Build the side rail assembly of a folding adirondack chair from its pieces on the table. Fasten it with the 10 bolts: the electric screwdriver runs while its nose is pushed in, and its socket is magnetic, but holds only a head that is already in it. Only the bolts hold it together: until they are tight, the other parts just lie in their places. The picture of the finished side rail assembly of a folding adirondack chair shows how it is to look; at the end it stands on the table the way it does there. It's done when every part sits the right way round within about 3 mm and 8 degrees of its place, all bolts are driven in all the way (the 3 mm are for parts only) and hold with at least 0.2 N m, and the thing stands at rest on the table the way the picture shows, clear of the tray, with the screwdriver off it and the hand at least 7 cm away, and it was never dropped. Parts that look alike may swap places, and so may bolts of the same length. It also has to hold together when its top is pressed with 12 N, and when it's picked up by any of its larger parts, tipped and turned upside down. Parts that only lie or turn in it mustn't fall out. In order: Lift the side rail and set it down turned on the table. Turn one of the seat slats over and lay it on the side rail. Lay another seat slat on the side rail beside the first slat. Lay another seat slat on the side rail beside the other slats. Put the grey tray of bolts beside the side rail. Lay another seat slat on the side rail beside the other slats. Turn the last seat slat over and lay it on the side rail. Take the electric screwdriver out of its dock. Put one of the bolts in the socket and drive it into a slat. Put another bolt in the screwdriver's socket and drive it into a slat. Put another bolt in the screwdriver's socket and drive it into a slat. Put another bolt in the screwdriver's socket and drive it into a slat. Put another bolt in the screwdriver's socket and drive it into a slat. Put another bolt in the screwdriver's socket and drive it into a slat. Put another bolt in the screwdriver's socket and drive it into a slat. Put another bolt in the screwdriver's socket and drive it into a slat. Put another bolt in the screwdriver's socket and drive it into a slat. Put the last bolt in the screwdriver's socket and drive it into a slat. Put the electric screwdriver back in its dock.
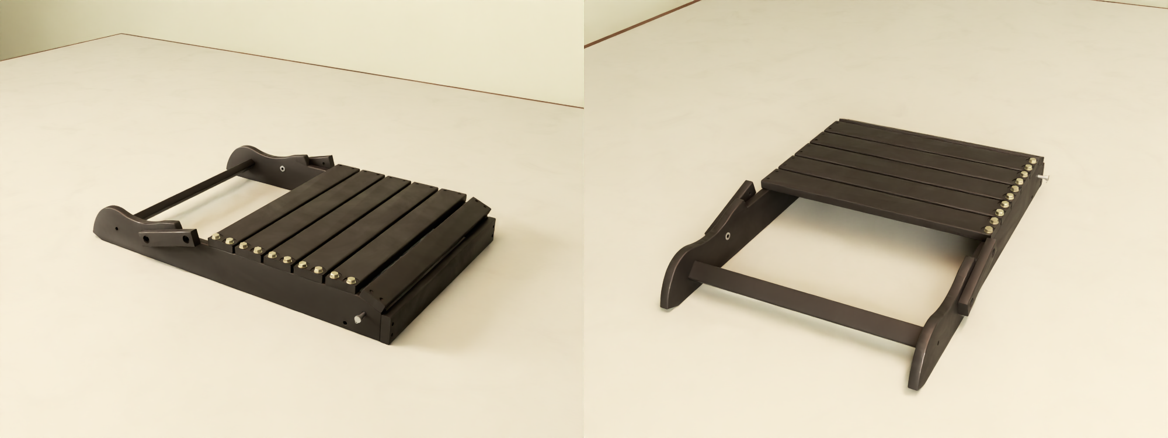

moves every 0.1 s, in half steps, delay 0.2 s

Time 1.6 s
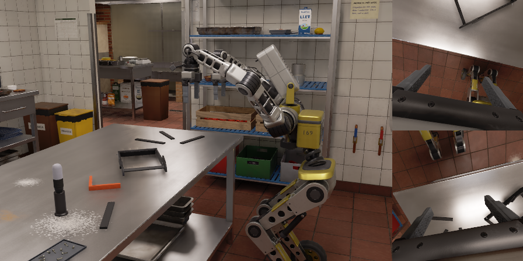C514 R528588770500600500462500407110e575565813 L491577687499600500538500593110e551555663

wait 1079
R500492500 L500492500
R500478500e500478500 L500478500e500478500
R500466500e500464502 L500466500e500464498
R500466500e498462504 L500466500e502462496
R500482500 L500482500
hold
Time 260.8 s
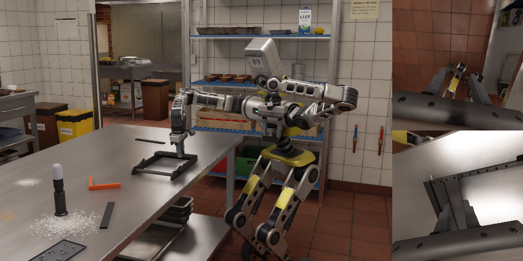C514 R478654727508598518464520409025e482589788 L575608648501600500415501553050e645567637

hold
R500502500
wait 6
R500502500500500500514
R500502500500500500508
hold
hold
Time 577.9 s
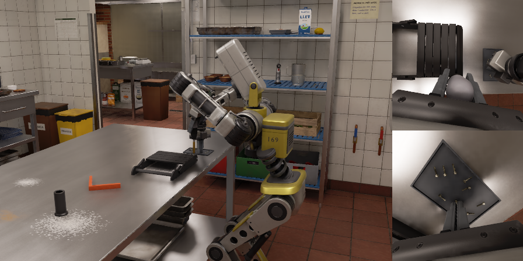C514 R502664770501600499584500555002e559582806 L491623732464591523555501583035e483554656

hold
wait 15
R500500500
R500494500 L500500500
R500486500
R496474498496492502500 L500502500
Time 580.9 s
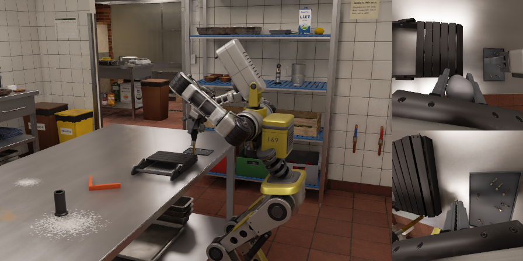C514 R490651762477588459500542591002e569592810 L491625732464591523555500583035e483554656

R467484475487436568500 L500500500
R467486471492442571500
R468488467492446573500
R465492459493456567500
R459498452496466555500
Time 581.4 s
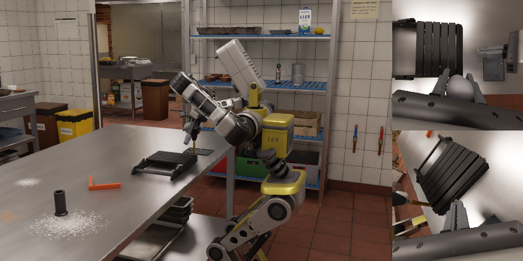C514 R481646756463563432428528564002e570604811 L491625733464591523555501583035e483554657

R454504447498478536500
R456512444498490518500e448518481
R465518451499496508500
R476522462
R488520477
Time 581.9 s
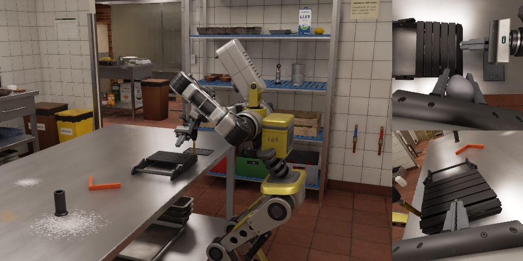C514 R470647742460547421411501545002e559612807 L491625732464591523555501583035e483554657

R493512487
R497506494
hold
hold
hold
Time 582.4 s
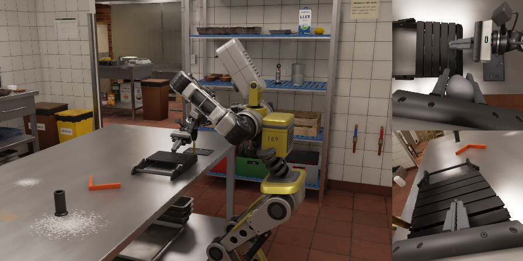C514 R467651738460547421411500545002e556614805 L491625732464591523555501583035e483554657

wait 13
L500500502
L500500504
L498500502
L496500498
L498502496
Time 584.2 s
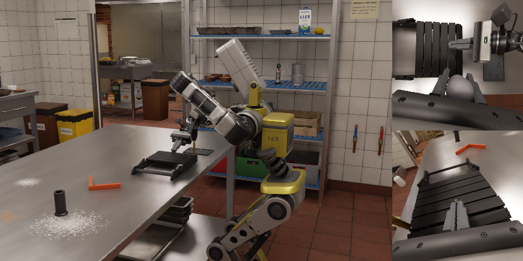C514 R467651738460547421411500545002e556614805 L491625733464591523555501583035e483554657

L502502496
L506500497
L506500499
L504500504
L500500504
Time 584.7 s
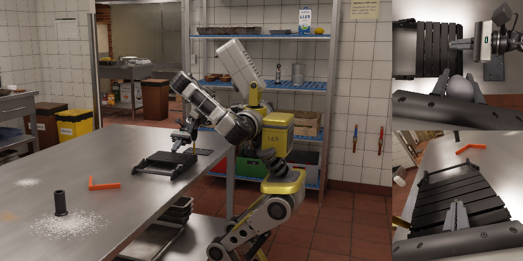C514 R467651738460547421411500545002e556614806 L491625732464590523555501583035e483554657

L496500504
L496500502
L496500500
L498500498
L498500496
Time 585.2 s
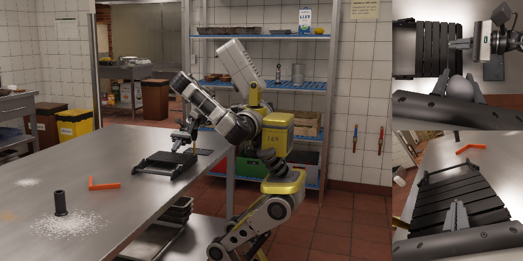C514 R467651738460547421411500545002e556614805 L491625733465591523555501583035e483554657

L500502496
L502502498
L502502500
L502500502
L500500502
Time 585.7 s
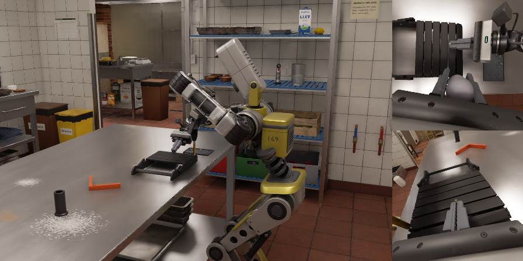C514 R467651738460547421411500545002e556614805 L491625732465591524555500583035e482554657

hold
L498500500
hold
hold
hold
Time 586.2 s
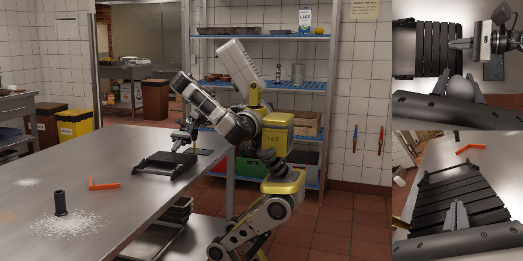C514 R467651738460547421411500545002e556614805 L491625733465591523555500583035e482554657

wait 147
L500502500
L500506500
L500510500
L498510500
L498508500
hold
hold
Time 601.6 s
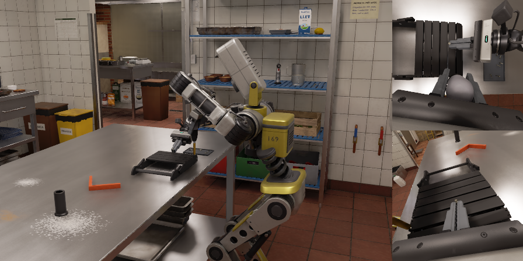C514 R467651738460547421411500545002e556614805 L491626733465591523555500583035e482554657

hold
hold
L500508500e488522501
L500510500
L498510500
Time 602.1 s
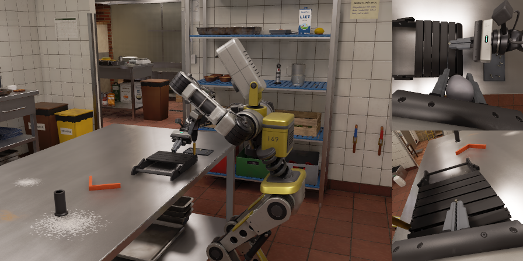C514 R467651738460547421411500545002e556614806 L491626733464591523555501583035e481556657

hold
R500502500 L498510500
R500506500
R502508502 L498510500
R502508502 L498510500
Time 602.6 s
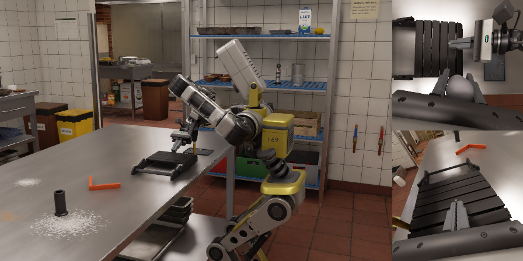C514 R467651738460547421411500545002e556614806 L491626733465591523555500583035e481557657

R500506502 L498512500
R500506500
hold
R500506502
hold
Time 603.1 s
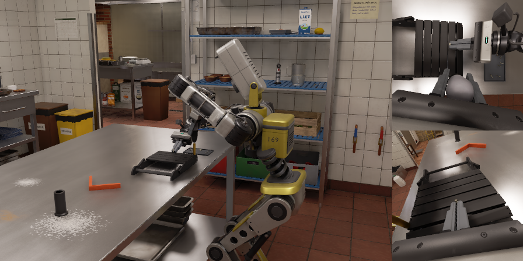C514 R467652738460546421411500545002e556615806 L491627733465591523555500583035e481557657

hold
L498512500
hold
hold
hold
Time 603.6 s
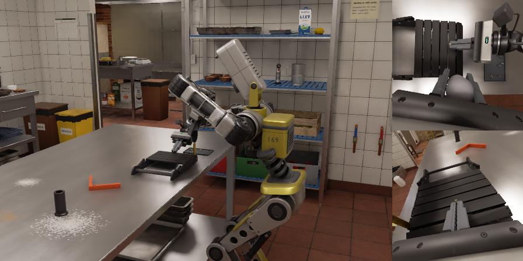C514 R467652738460546421411500545002e556615806 L491627733465591523555500583035e481557657

hold
hold
L498512500
hold
hold
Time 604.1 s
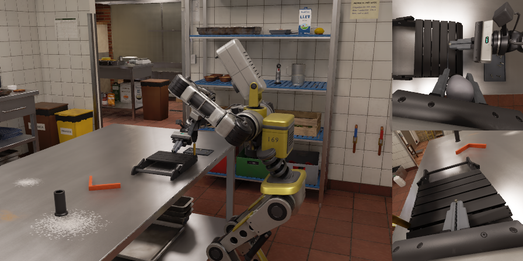C514 R467652738460546421411500545002e556615806 L491627733465591523555500583035e481557657

hold
hold
L498512500
hold
hold
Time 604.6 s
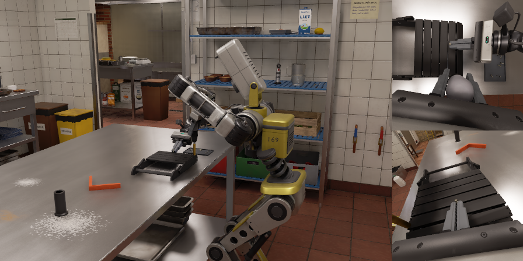C514 R467652738460546421411500545002e556615806 L491627733465591523555500583035e481557657

hold
hold
hold
L498512500
hold
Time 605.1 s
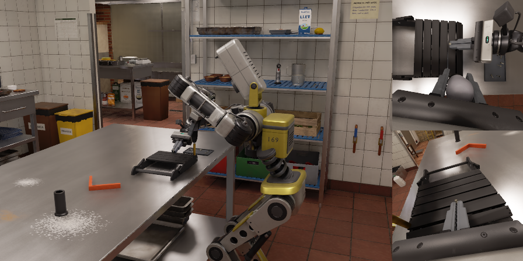C514 R467652738460546421411500545002e556615806 L491627733465591523555500583035e481558657

hold
L498512500
hold
hold
L498514500
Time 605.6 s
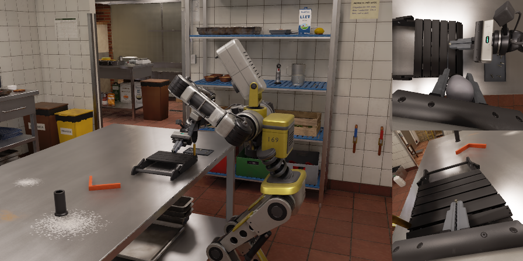C514 R467652738460546421411500545002e556615806 L491628733465591523555500583035e480558657

hold
hold
hold
hold
L498512500
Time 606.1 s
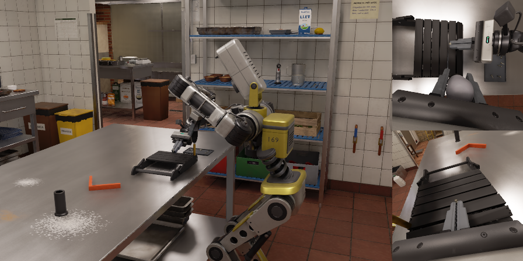C514 R467652738460546421411500545002e556615806 L491628733464591523555500583035e481558658

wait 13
L500508498
L500504498
L498498500
L498490500
L498482500
L492472499502500500500
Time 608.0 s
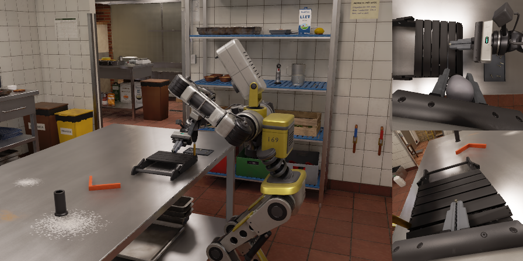C514 R467652738460546421411500545002e556615806 L491627733465591523555500583035e481557657

L486468498504500498500
L471474495510500495500
L457480495513500495500
L445488492517500492500
L434494489519500490500e473528435
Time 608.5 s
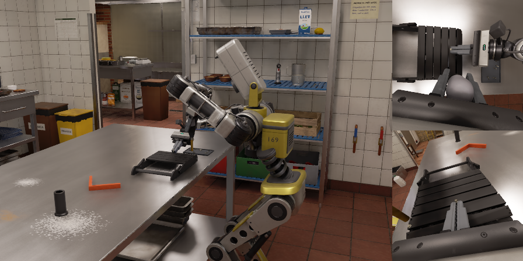C514 R467652738460546421411500545002e556615806 L485620732467590529555494583035e478558649

L428498486521500490500
L430498487523500489500
L432496489523500489500
L437494491521500490500
L447498492517500492500
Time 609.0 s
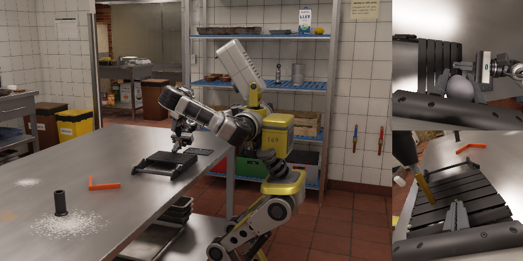C514 R467652738460546421411500545002e556615806 L467619729476586546554472580035e471568632

L461502494513500495500
L475502497508500497500
L488502499504500498500
hold
hold
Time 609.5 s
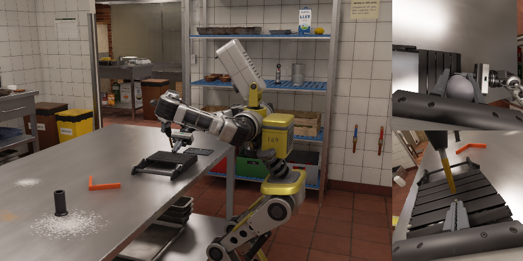C514 R467652738460546421411500545002e556615806 L458620728480581555552461576035e469574625

L500500500
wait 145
L502500502
L503504506
L505508508
L505510508
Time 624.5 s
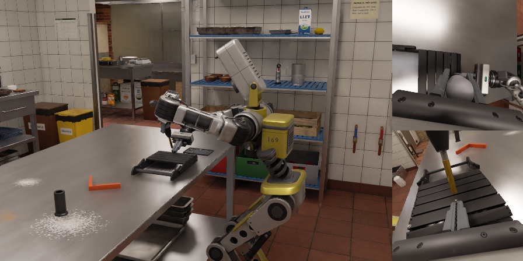C514 R467652738460546421411500545002e556615806 L458620728481581555552461576035e469574626

L505510508
L505508506
L502506504
hold
L500506502
